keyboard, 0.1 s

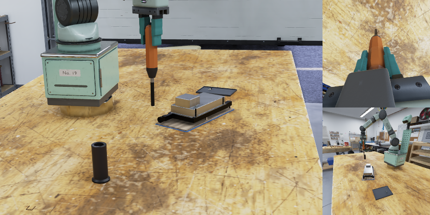R -34 240 1391, -1 100 -2, 73 0 -68, 32. Camera 570, -1 30 95, 100 2 0

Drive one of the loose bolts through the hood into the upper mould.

> d12 f1 w18 q4 x32
